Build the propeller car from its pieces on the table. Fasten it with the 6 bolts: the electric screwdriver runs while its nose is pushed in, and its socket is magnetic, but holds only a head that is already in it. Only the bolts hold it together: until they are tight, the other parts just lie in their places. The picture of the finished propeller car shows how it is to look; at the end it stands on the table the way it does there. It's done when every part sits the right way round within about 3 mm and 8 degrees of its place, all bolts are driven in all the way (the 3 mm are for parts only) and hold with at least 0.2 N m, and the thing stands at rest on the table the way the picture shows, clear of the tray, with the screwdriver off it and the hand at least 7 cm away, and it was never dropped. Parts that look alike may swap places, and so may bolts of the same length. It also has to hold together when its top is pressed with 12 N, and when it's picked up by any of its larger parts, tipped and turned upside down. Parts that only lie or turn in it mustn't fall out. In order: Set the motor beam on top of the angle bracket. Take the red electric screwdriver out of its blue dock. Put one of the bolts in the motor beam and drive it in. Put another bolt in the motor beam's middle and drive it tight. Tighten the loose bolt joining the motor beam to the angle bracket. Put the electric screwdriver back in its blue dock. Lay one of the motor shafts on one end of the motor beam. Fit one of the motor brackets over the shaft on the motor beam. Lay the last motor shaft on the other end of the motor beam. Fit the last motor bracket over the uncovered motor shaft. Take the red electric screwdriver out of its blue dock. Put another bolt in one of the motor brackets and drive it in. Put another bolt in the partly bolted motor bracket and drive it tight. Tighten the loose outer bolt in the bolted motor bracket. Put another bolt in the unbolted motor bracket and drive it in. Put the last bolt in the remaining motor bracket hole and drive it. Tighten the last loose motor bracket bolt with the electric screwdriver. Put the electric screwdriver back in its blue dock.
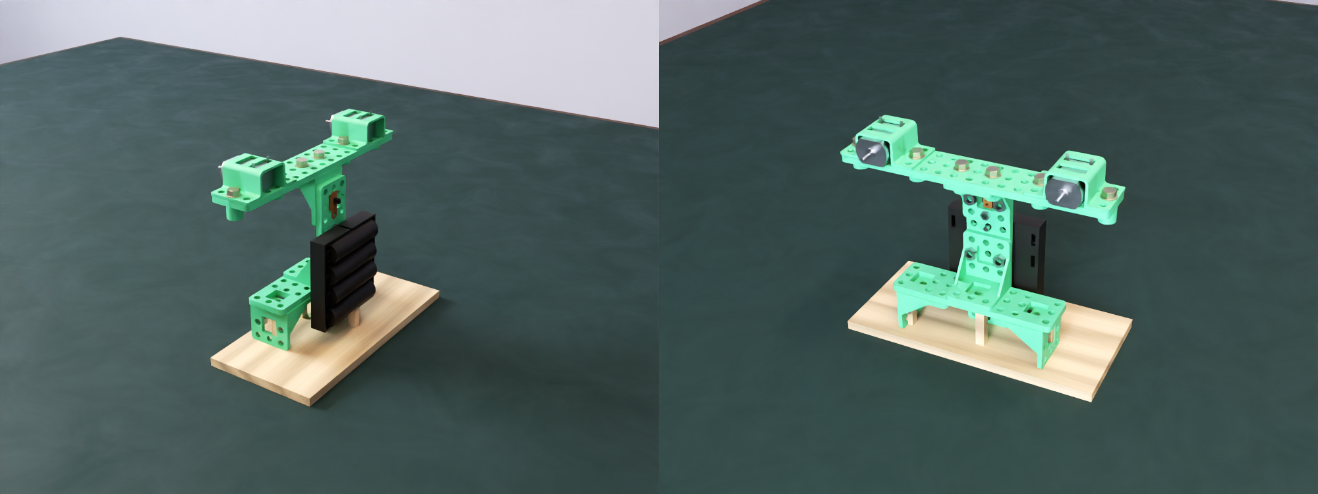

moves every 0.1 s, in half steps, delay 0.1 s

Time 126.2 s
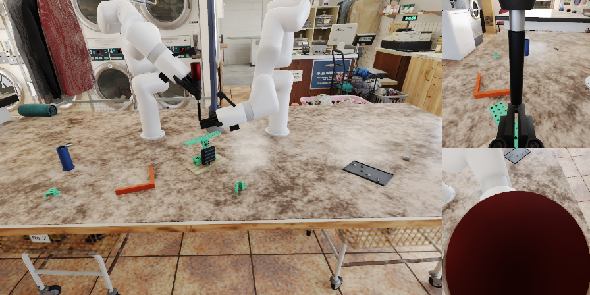C527 R478554475570570490486500401030e387496574 L483588475403522488487499599003e566491544

hold
hold
L500498500
hold
hold
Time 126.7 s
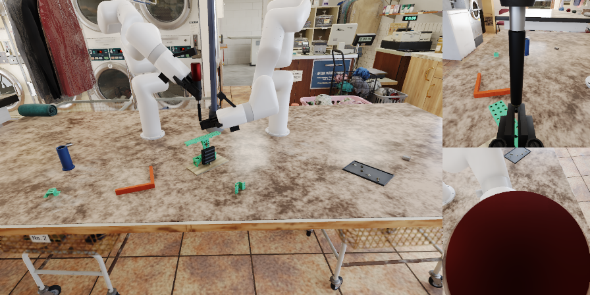C527 R478555475570570490486500401030e387496574 L483588475403522488487499599003e566492543

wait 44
L501496498
L499494497
L499492497
L500492500
L500492500
hold
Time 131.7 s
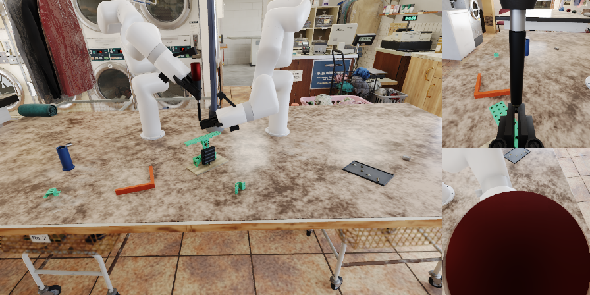C527 R478554475570570490486499401030e387496574 L483588475403522488487499599003e566491544

L500492500
hold
hold
hold
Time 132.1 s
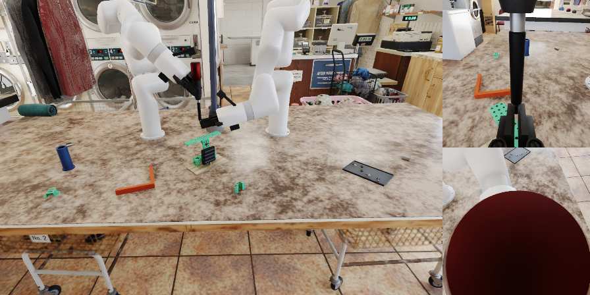C527 R478554475570570490486499401030e387496574 L483587475403522488487499599003e566491545

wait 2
L498498499
L498502499
hold
L499502502
hold
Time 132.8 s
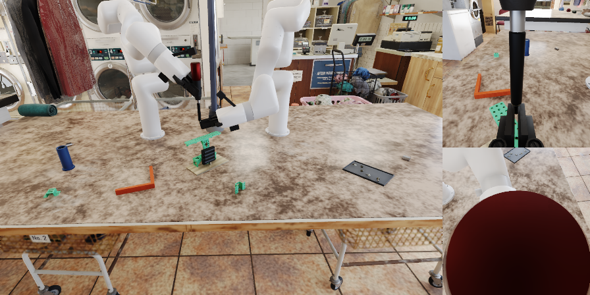C527 R477554475570571490486499401030e387496574 L483588475403522488487499599003e566491544

hold
L500498500
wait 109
L500498500499500502506
L500500500
R502506501 L502500501
